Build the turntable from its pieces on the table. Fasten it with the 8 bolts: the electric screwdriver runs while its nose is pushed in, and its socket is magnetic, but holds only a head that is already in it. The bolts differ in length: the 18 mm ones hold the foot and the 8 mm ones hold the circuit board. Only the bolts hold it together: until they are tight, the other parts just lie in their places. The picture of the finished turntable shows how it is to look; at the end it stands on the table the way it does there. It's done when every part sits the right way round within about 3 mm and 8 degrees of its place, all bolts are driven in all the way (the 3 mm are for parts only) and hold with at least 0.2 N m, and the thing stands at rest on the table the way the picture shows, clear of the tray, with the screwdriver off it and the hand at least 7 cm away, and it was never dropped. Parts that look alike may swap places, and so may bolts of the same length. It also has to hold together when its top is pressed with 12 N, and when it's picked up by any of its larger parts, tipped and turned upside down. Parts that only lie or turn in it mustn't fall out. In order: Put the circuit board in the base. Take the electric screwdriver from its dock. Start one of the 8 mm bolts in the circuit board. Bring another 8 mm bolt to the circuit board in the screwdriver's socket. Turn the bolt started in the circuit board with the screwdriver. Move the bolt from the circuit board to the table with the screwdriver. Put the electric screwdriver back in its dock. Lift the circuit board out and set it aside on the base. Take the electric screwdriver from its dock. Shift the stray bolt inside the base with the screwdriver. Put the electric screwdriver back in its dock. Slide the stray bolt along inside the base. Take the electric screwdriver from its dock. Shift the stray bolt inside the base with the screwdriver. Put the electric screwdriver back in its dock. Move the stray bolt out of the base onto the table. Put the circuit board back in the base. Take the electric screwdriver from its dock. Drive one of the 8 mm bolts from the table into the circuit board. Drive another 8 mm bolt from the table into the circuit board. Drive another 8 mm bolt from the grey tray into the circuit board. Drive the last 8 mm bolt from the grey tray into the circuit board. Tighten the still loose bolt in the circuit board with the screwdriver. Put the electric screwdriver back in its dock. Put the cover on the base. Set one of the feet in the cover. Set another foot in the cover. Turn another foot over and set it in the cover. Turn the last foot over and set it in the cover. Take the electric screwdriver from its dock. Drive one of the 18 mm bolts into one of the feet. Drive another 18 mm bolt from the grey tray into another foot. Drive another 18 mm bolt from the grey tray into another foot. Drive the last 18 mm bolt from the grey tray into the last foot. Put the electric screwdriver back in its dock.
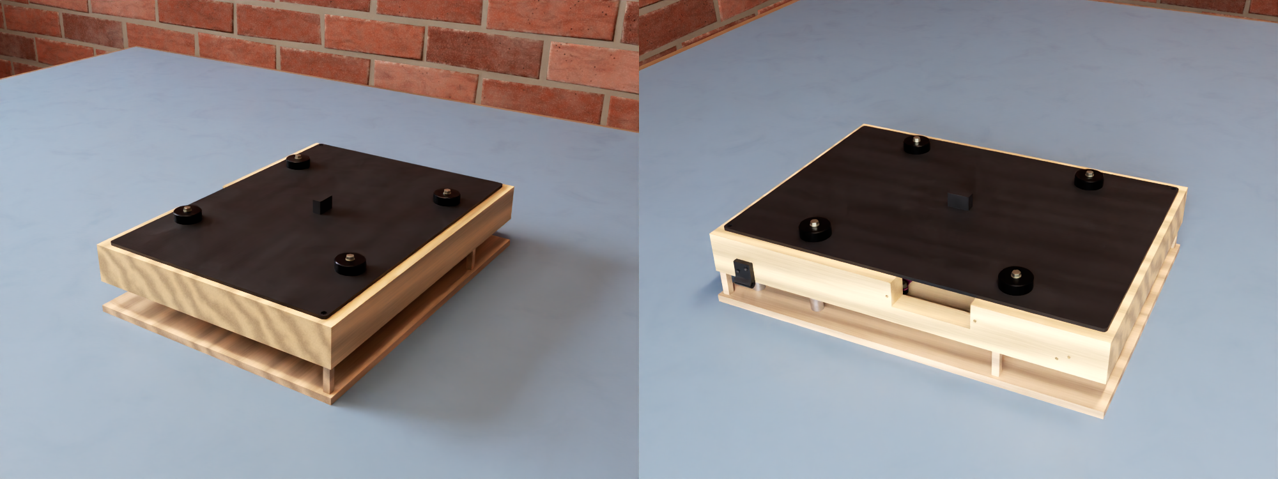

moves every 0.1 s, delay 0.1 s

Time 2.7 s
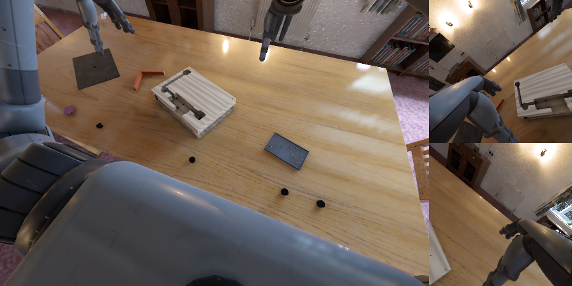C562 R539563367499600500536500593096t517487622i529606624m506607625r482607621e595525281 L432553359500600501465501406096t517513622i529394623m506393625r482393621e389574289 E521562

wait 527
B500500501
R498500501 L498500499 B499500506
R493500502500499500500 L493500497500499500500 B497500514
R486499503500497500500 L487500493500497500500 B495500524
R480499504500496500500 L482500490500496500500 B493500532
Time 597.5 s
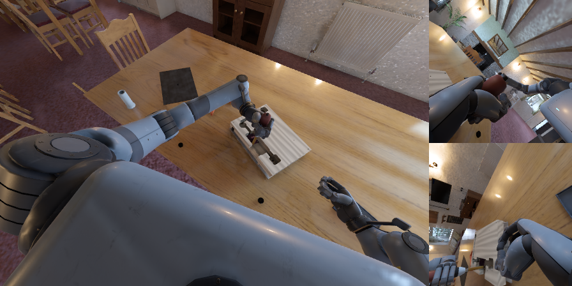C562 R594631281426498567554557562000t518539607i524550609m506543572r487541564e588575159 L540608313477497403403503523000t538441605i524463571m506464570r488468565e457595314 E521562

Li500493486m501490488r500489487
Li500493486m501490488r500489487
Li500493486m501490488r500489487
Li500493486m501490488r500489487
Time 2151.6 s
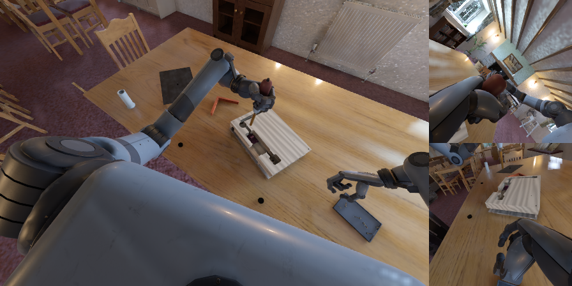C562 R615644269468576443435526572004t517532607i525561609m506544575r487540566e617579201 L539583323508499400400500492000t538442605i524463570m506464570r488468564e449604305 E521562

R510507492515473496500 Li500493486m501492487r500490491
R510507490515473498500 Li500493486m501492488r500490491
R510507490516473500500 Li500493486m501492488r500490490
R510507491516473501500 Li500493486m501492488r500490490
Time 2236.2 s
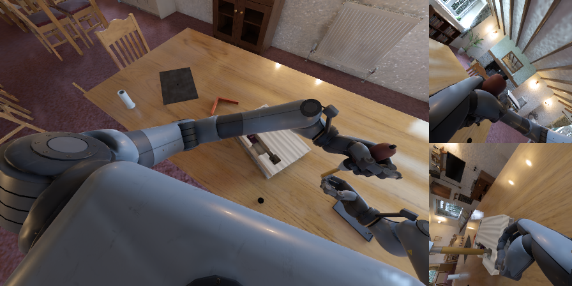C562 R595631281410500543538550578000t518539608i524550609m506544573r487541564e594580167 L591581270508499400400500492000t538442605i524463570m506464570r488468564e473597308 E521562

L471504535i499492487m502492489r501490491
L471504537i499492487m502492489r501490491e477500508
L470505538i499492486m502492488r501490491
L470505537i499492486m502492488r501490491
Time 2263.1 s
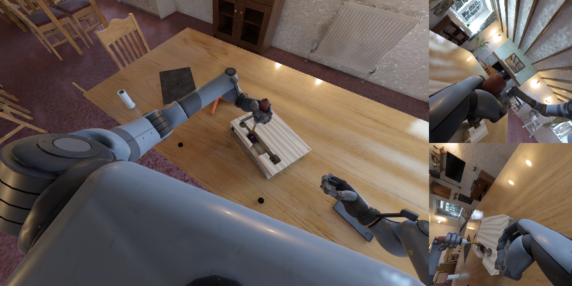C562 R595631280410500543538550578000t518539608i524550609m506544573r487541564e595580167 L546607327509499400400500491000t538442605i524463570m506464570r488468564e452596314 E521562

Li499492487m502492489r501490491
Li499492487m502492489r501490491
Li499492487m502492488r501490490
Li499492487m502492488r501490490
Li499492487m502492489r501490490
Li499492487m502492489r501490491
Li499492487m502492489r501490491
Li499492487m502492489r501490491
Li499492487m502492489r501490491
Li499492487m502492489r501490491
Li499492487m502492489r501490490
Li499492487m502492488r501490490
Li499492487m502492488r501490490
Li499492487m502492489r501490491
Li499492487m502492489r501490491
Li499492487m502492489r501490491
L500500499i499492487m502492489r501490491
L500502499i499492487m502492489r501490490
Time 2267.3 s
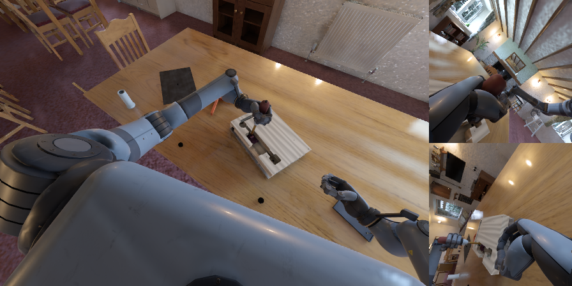C562 R595631281410500543538550578000t518539608i524550609m506544573r487541564e595580167 L546608326509501400400500491000t538442605i524463570m506464570r488468564e452596314 E521562

Li499492487m502492489r501490490
Li499492487m502492489r501490491
L499503500i499492487m502492489r501490491
Li499492487m502492489r501490491
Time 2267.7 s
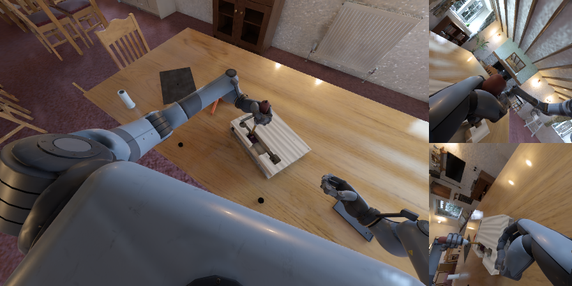C562 R595631281410500543538550578000t518539608i524550609m506544573r487541564e595580167 L546609326509501400400500491000t538442605i524463570m506464570r488468564e452596314 E521562

Li499492487m502492488r501490491
Li499492487m502492488r501490491
L500504500i499492487m502492489r501490491
Li499492487m502492489r501490491
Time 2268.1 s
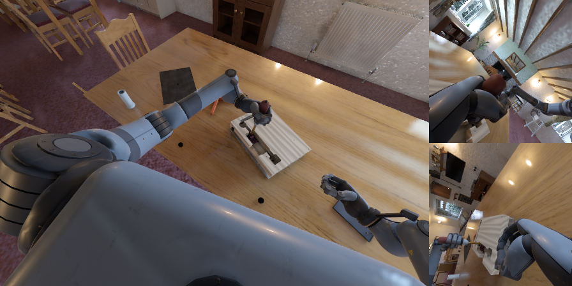C562 R595631281410500543538550578000t518539608i524550609m506544573r487541564e595580167 L546609326509501400400500491000t538442605i524463570m506464570r488468564e452596314 E521562

L499502499i499493486m502492489r501490491
L499502500i499493486m502492488r501490490
L500503500i499492486m502492488r501490491
Li499492487m502492489r501490491
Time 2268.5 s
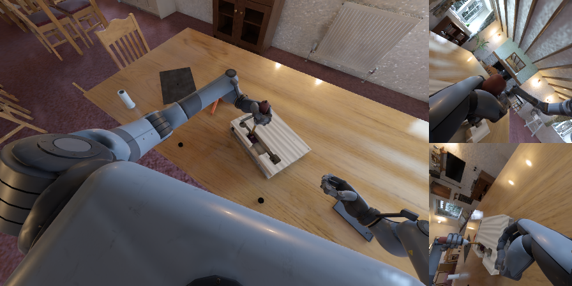C562 R595631281410500543538550578000t518539608i524550609m506544573r487541564e595580167 L546609326509501400400500491000t538442605i524463570m506464570r488468564e452597314 E521562

Li499492487m502492489r501490491
L499503500i499492487m502492489r501490491
Li499492487m502492489r501490491
Li499492487m502492489r501490491
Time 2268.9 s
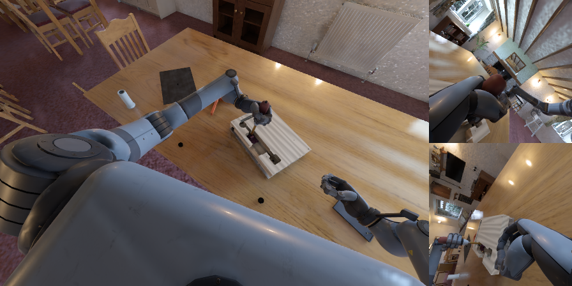C562 R595631281410500543538550578000t518539608i524550609m506544573r487541564e595580167 L546609326509501400400500491000t538442605i524463570m506464570r488468564e452597314 E521562

Li499493486m502493488r501490490
L499503499498501500500i499493486m502493488r501490490
Li499493486m502493488r501490490
Li499493486m502492488r501490490
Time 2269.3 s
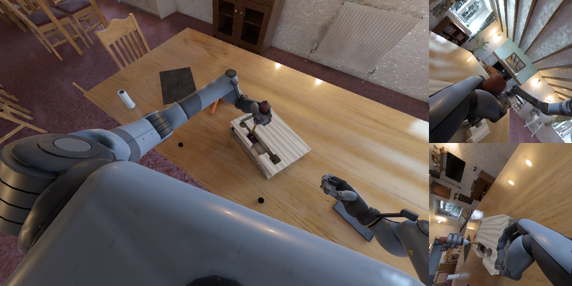C562 R595631281410500543538550578000t518539608i524550609m506544573r487541564e595580167 L546609326509501400400501491000t538441605i524463570m506464570r488468564e452597314 E521562

Li499493486m502492488r501490490
Li499493486m502492488r501490490
Li499493486m502492488r501490490
Li499493486m502492488r501490490
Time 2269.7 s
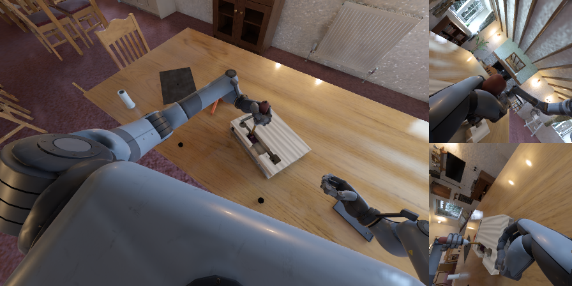C562 R595631281410500543538550578000t518539608i524550609m506544573r487541564e595580167 L546609326508501400400501492000t538441605i524463570m506464570r488468564e452597314 E521562

Li499493486m502492488r501490490
Li499493486m502492488r501490490
Li499493486m502492488r501490490
Li499493486m502492488r501490491
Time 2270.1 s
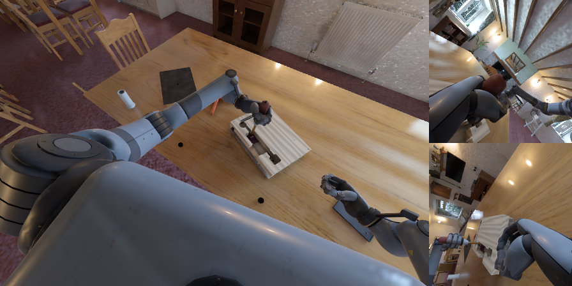C562 R595631281410500543538550578000t518539608i524550609m506544573r487541564e595580167 L546609326508501400400501492000t538441605i524463570m506464570r488468564e452597314 E521562

Li499493486m502492488r501490491
Li499493486m502492488r501490491
Li499493486m502492488r501490490
Li499493486m502492488r501490490
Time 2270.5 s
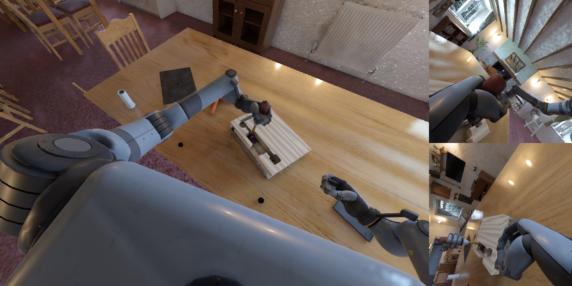C562 R595631281410500543538550578000t518539608i524550609m506544573r487541564e595580167 L546609326508501400400501492000t538441605i524463570m506464570r488468564e452597314 E521562

Li499493486m502492488r501490490
Li499493486m502492488r501490491
Li499493486m502492488r501490491
Li499493486m502492488r501490491
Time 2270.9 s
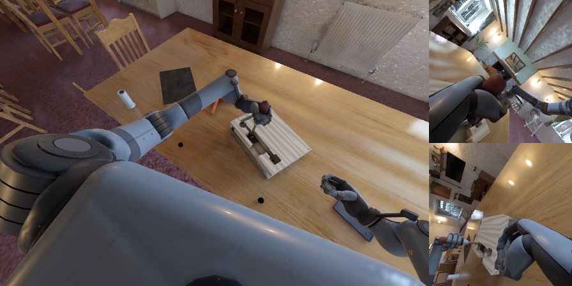C562 R595631281410500543538550578000t518539608i524550609m506544573r487541564e595580167 L546609326508501400400501492000t538441605i524463570m506464570r488468564e452597314 E521562

Li499493486m502492488r501490491
Li499493486m502492488r501490491
Li499493486m502492488r501490490
Li499493486m502492488r501490490
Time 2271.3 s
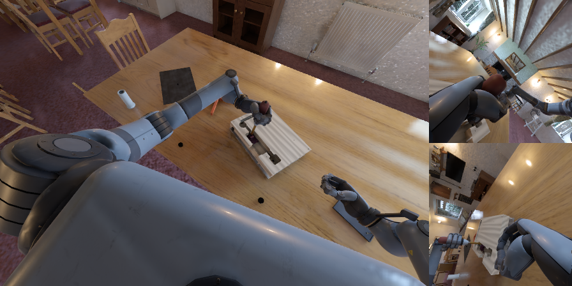C562 R595631281410500543538550578000t518539608i524550609m506544573r487541564e595580167 L546609326508501400400501492000t538441605i524463570m506464570r488468564e452597314 E521562

Li499493486m502492488r501490490
Li499493486m502492488r501490491
Li499493486m502492488r501490491
Li499493486m502492488r501490491
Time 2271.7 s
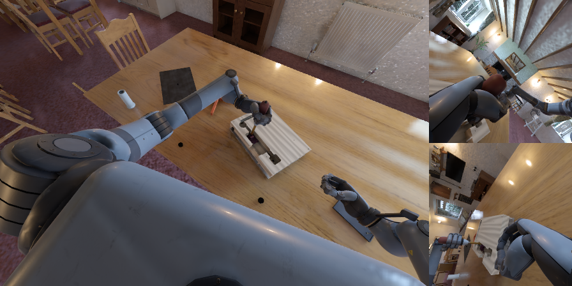C562 R595631281410500543538550578000t518539608i524550609m506544573r487541564e595580167 L546609326508501400400501492000t538441605i524463570m506464570r488468564e452597314 E521562

Li499493486m502492488r501490491
Li499493486m502492488r501490491
Li499493486m502492488r501490491
Li499493486m502492488r501490491
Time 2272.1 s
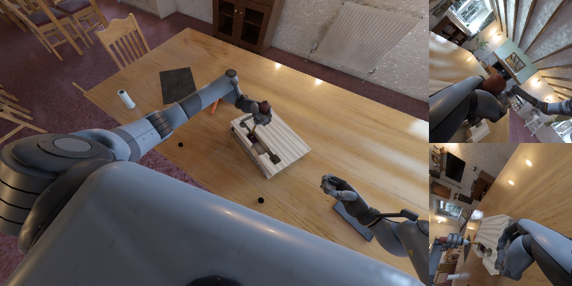C562 R595631281410500543538550578000t518539608i524550609m506544573r487541564e595580167 L546609326508501400400501492000t538441605i524463570m506464570r488468564e452597314 E521562

Li499493486m502492488r501490491
Li499493486m502492488r501490490
Li499493486m502492488r501490490
Li499493486m502492488r501490490
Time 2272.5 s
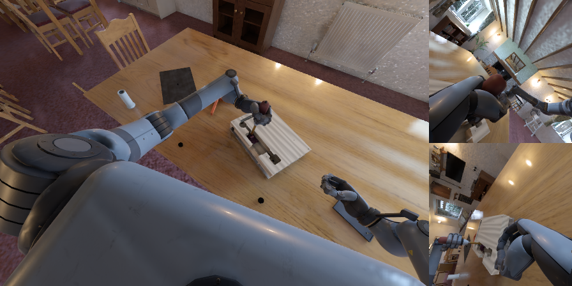C562 R595631281410500543538550578000t518539608i524550609m506544573r487541564e595580167 L546609326508501400400501492000t538441605i524463570m506464570r488468564e452597314 E521562

Li499493486m502492488r501490491
Li499493486m502492488r501490491
Li499493486m502492488r501490491
Li499493486m502492488r501490491
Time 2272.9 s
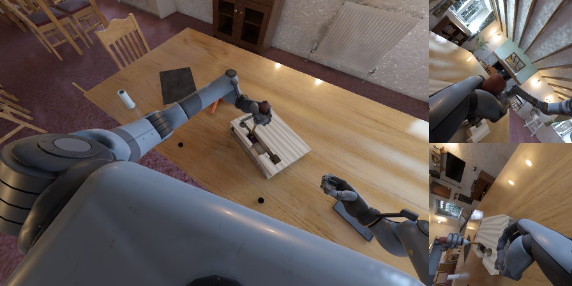C562 R595631281410500543538550578000t518539608i524550609m506544573r487541564e595580167 L546609326508501400400501492000t538441605i524463570m506464570r488468564e452597314 E521562

Li499493486m502492488r501490491
Li499493486m502492488r501490491
Li499493486m502492488r501490491
Li499493486m502492488r501490491
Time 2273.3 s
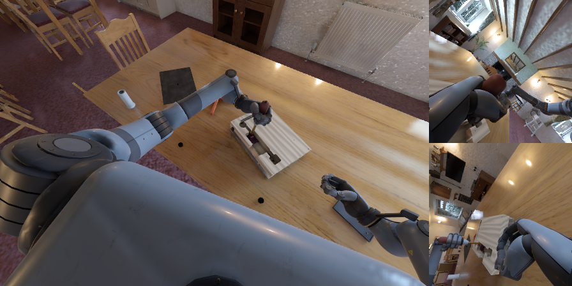C562 R595631281410500543538550578000t518539608i524550609m506544573r487541564e595580167 L546609326508501400400501492000t538441605i524463570m506464570r488468564e452597314 E521562

Li499493486m502492488r501490490
Li499493486m502492488r501490490
Li499493486m502492488r501490491
Li499493486m502492488r501490491
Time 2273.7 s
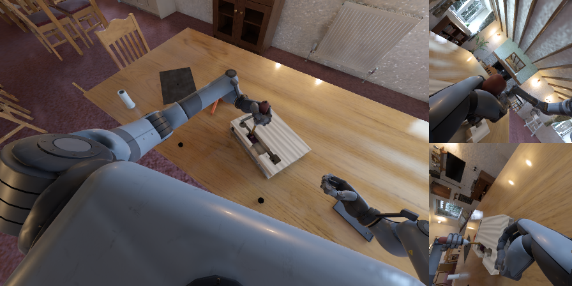C562 R595631281410500543538550578000t518539608i524550609m506544573r487541564e595580167 L546609326508501400400501492000t538441605i524463570m506464570r488468564e452597314 E521562

Li499493486m502492488r501490491
Li499493486m502492488r501490491
Li499493486m502492488r501490491
Li499493486m502492488r501490491
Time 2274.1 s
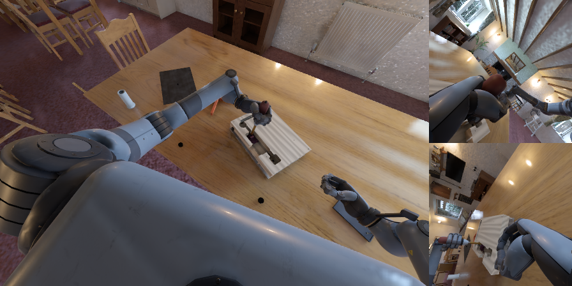C562 R595631281410500543538550578000t518539608i524550609m506544573r487541564e595580167 L546609326508501400400501492000t538441605i524463570m506464570r488468564e452597314 E521562

Li499493486m502492488r501490491
Li499493486m502492488r501490490
Li499493486m502492488r501490490
Li499493486m502492488r501490490
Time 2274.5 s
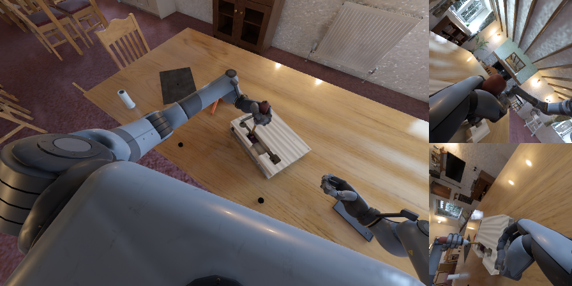C562 R595631281410500543538550578000t518539608i524550609m506544573r487541564e595580167 L546609326508501400400501492000t538441605i524463570m506464570r488468564e452597314 E521562

Li499493486m502492488r501490491
Li499493486m502492488r501490491
Li499493486m502492488r501490491
Li499493486m502492488r501490491
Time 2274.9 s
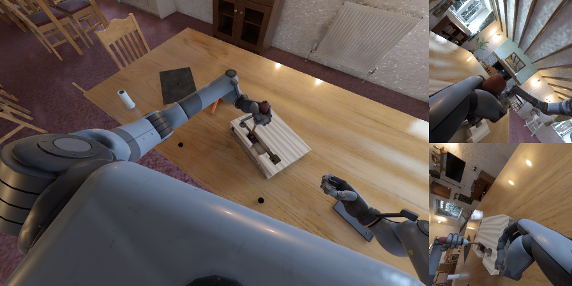C562 R595631281410500543538550578000t518539608i524550609m506544573r487541564e595580167 L546609326508501400400501492000t538441605i524463570m506464570r488468564e452597314 E521562

Li499493486m502492488r501490491
Li499493486m502492488r501490491
Li499493486m502492488r501490491
Li499493486m502492488r501490491
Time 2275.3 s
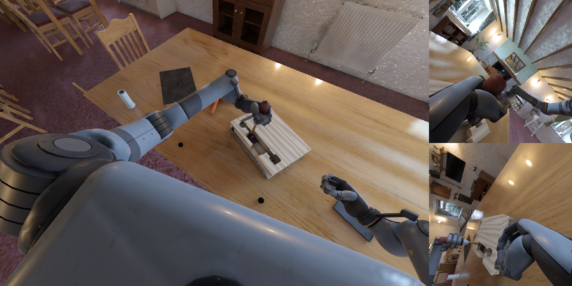C562 R595631281410500543538550578000t518539608i524550609m506544573r487541564e595580167 L546609326508501400400501492000t538441605i524463570m506464570r488468564e452597314 E521562

Li499493486m502492488r501490491
Li499493486m502492488r501490490
Li499493486m502492488r501490490
Li499493486m502492488r501490491
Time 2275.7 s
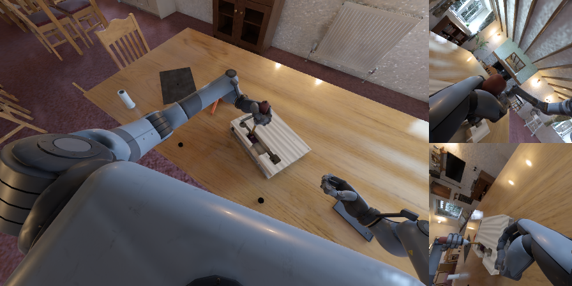C562 R595631281410500543538550578000t518539608i524550609m506544573r487541564e595580167 L546609326508501400400501492000t538441605i524463570m506464570r488468564e452597314 E521562

Li499493486m502492488r501490491
Li499493486m502492488r501490491
Li499493486m502492488r501490491
Li499493486m502492488r501490491
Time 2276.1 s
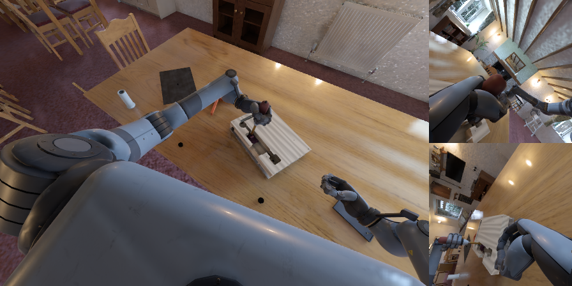C562 R595631281410500543538550578000t518539608i524550609m506544573r487541564e595580167 L546609326508501400400501492000t538441605i524463570m506464570r488468564e452597314 E521562

Li499493486m502492488r501490491
Li499493486m502492488r501490491
Li499493486m502492488r501490490
Li499493486m502492488r501490490
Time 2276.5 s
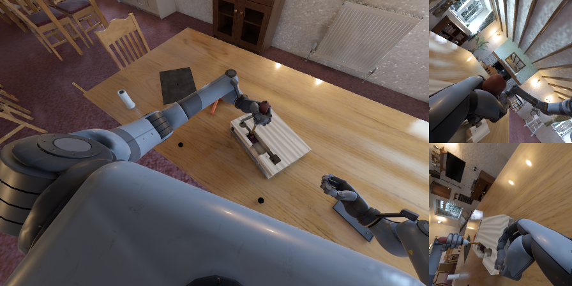C562 R595631281410500543538550578000t518539608i524550609m506544573r487541564e595580167 L546609326508501400400501492000t538441605i524463570m506464570r488468564e452597314 E521562

Li499493486m502492488r501490491
Li499493486m502492488r501490491
Li499493486m502492488r501490491
Li499493486m502492488r501490491
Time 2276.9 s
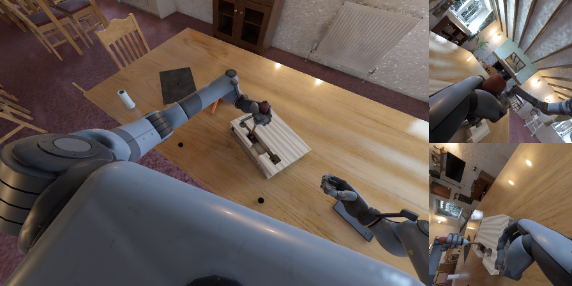C562 R595631281410500543538550578000t518539608i524550609m506544573r487541564e595580167 L546609326508501400400501492000t538441605i524463570m506464570r488468564e452597314 E521562

Li499493486m502492488r501490491
Li499493486m502492488r501490491
Li499493486m502492488r501490491
Li499493486m502492488r501490491
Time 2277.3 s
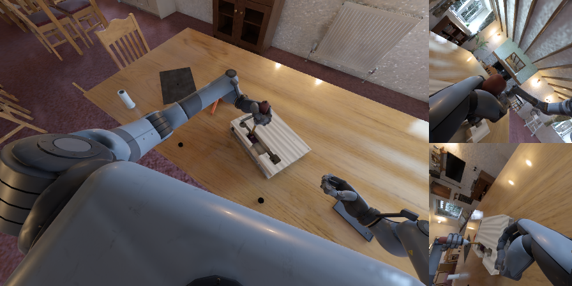C562 R595631281410500543538550578000t518539608i524550609m506544573r487541564e595580167 L546609326508501400400501492000t538441605i524463570m506464570r488468564e452597314 E521562

Li499493486m502492488r501490491
Li499493486m502492488r501490491
Li499493486m502492488r501490490
Li499493486m502492488r501490490
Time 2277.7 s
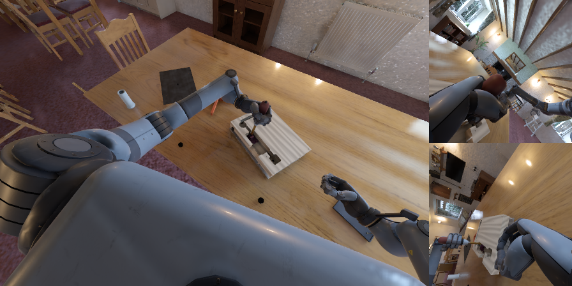C562 R595631281410500543538550578000t518539608i524550609m506544573r487541564e595580167 L546609326508501400400501492000t538441605i524463570m506464570r488468564e452597314 E521562

Li499493486m502492488r501490491
Li499493486m502492488r501490491
Li499493486m502492488r501490491
Li499493486m502492488r501490491
